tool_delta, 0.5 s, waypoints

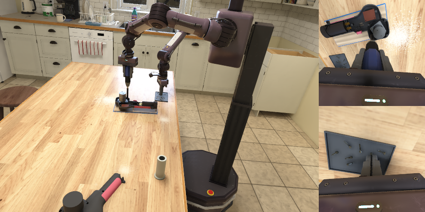R 76 710 1482, 0 100 0, -26 0 96, 2. L -150 516 1296, 1 100 3, -96 0 28, 32. Base. Camera 725, 4 48 87, 100 -9 0

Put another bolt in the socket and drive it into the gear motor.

R499499502500500500498 L502498499499500498468 B500500500
